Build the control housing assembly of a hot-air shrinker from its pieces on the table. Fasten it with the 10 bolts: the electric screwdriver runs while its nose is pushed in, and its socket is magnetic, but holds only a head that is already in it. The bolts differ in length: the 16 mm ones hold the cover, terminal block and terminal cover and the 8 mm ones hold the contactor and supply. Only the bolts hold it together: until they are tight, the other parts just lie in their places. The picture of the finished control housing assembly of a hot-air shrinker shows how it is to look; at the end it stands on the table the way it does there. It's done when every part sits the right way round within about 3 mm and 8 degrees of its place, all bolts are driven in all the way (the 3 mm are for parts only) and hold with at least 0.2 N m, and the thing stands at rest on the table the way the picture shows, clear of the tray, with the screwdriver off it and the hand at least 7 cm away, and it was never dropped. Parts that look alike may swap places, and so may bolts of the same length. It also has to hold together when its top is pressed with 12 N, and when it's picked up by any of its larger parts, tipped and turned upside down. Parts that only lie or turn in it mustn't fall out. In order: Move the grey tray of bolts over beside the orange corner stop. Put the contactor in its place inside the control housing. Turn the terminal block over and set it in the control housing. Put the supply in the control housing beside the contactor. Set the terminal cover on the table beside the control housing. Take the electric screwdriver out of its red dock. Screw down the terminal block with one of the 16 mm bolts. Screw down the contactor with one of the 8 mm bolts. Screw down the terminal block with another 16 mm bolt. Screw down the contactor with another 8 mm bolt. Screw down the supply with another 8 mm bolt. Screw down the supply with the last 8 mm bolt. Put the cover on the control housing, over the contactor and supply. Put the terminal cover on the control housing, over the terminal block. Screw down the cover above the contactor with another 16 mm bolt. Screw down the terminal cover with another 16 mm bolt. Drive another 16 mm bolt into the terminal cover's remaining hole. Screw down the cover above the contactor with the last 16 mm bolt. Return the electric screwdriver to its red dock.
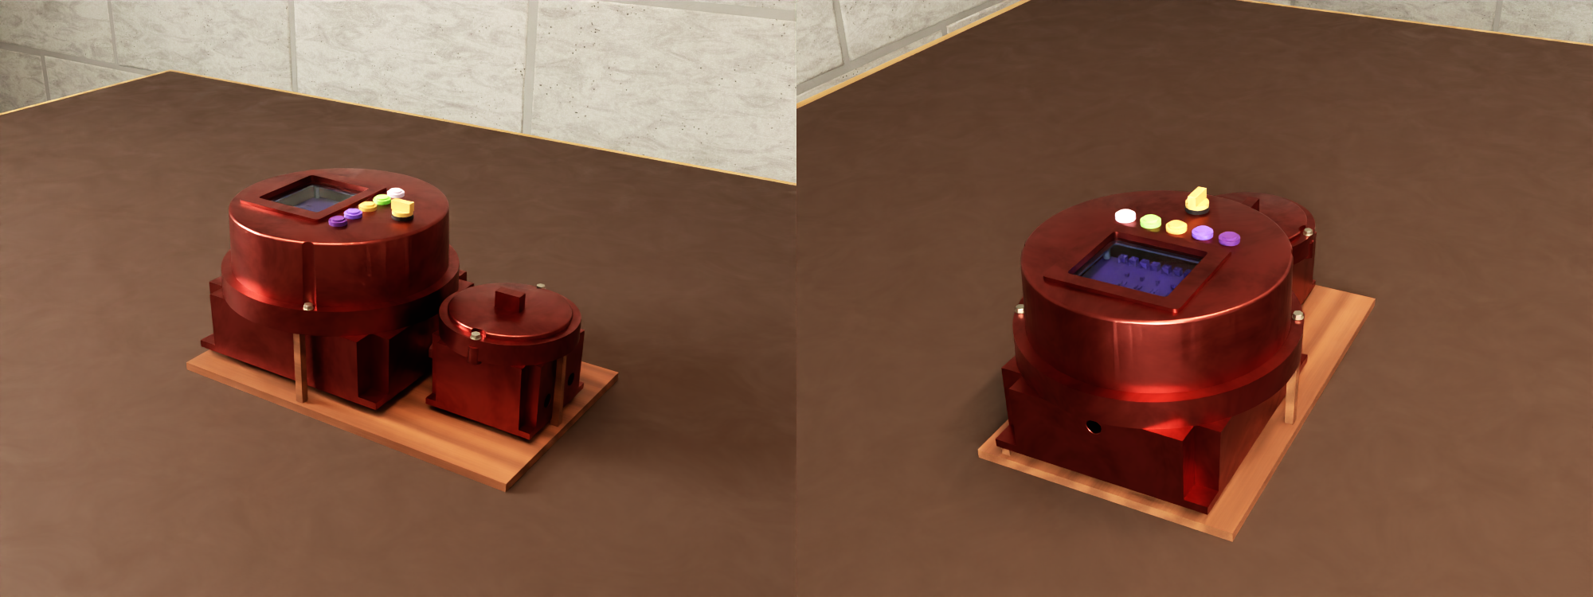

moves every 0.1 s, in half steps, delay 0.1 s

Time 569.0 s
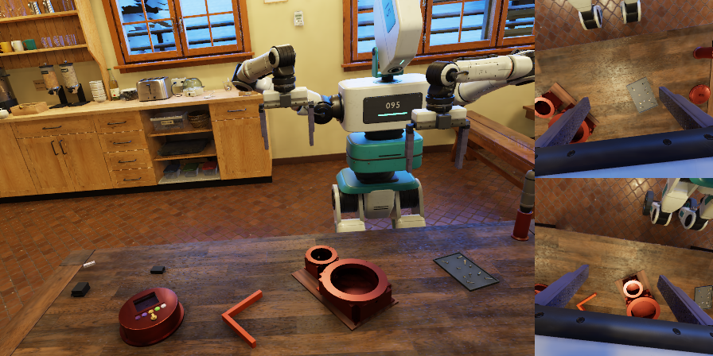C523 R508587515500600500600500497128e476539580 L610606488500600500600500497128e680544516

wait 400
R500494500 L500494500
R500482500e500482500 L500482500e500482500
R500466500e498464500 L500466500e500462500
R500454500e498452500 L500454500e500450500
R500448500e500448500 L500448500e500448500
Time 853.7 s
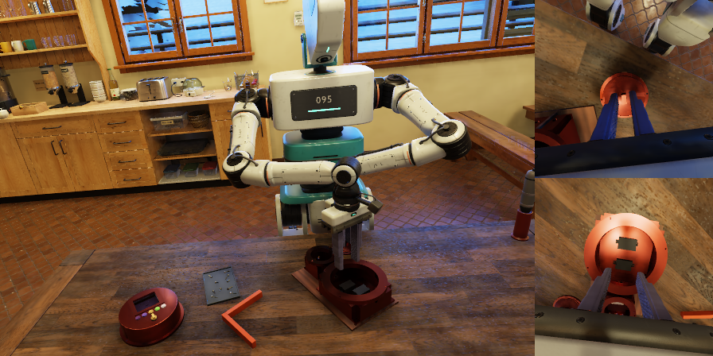C523 R539650447500600500414500449047e472588481 L549671502500600499586500551021e614578475

L500450498e505464493
L500444498
L500454500
L502470502
L502486500
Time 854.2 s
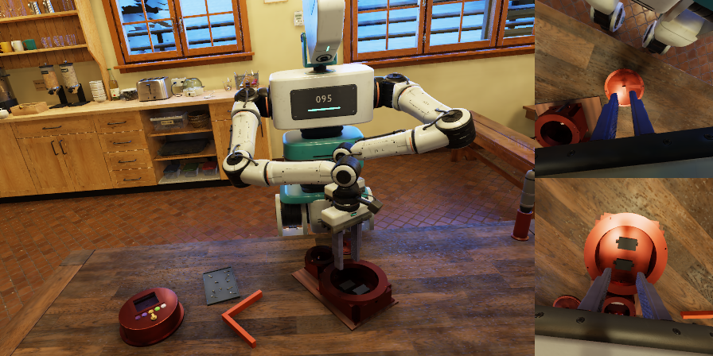C523 R539650447500600500414500449047e472588481 L549659502500600499586501551021e615570474

L500496500
hold
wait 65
L506498497500502500539
L515494491500504500500
L531488480500510500500
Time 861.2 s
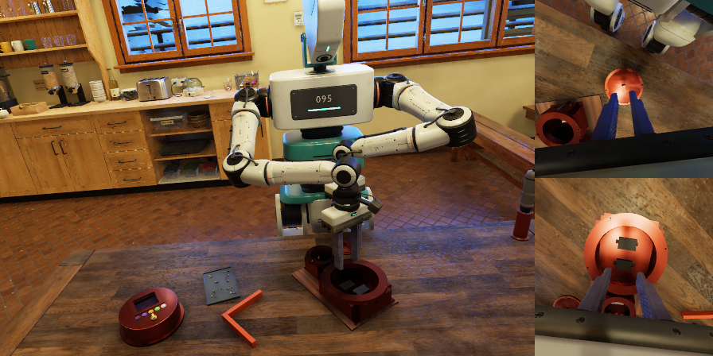C523 R539650447500600500414500449047e472588481 L550658502500600499586501550021e617569474

L551482469500518500500
L568478462500522500500
L578476458502524500500e589452535
L582476457502528498500
L582474457500528498500
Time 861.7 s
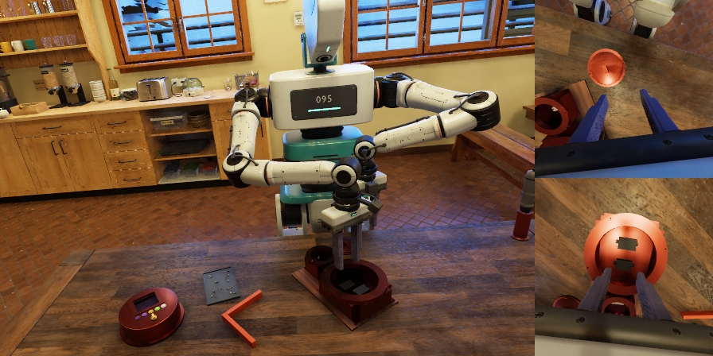C523 R539650447500600500414500449047e472589481 L566652492499600500594501533060e639558482

L584472461500528500500
L589472466500530500500e582470571
L590472470500532498500
L589472472500530498500
L589472476500530498500
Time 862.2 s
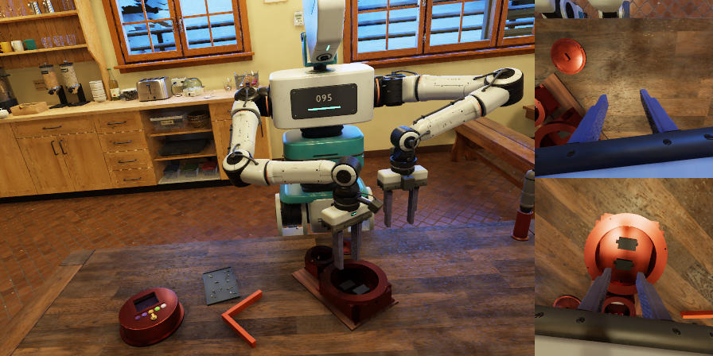C523 R539650447500600500414500449047e472588481 L590645482499600500600501505060e661552503

L592472480500532498500
L593474486499532496500
L593474488499530496500
L594472491500530498500
L593470498502532498500
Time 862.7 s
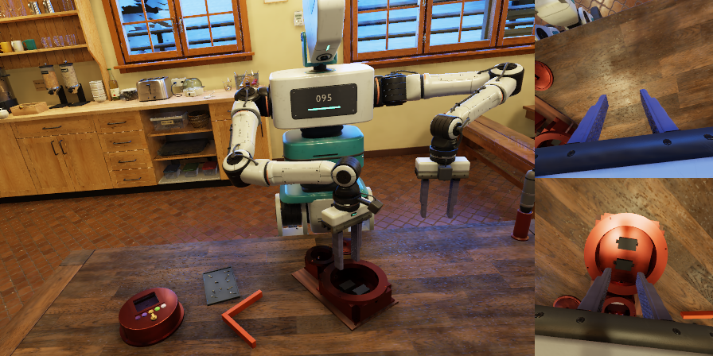C523 R539650447500600500414500449047e472588481 L618636477499600499597500474060e674554527

L592470502502532498500
L592470504500532498500e513528571
L593470508500532498500
L592472514500530498500
L591472518500530498500e500530557
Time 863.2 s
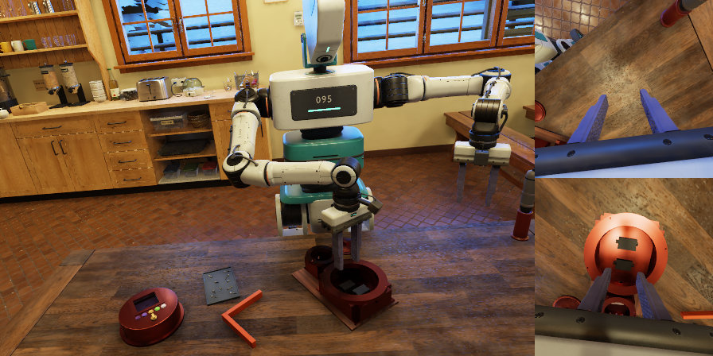C523 R539650447500600500414500449047e472588481 L641629479499600500586500449060e677561548

L593472522502532498500
L594470526502532498500
L592470528500530498500e493524540
L589474531499528496500
L587476535501528496500
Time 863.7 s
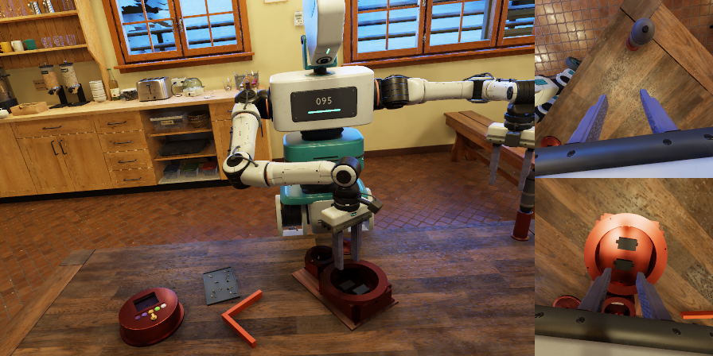C523 R539650447500600500414500449047e472589481 L667620486499600499568500427060e675569561

L584476540502528498500
L576476537502526498500e495492527
L560480530502520498500
L540488519500512498500e498484513
L522494508500506498500
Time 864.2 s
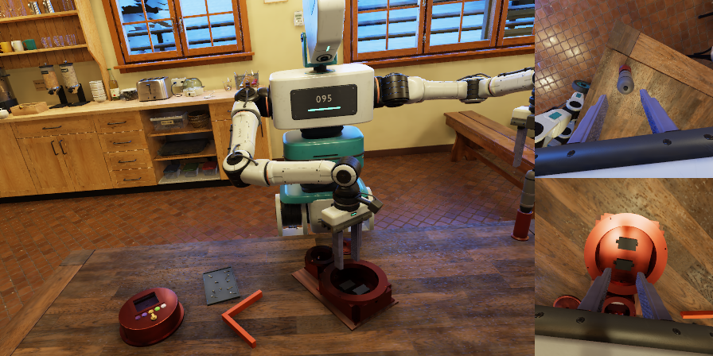C523 R539650447500600500414500449047e472588481 L686615496500600500550500413060e674567567

L509496503
hold
hold
hold
hold
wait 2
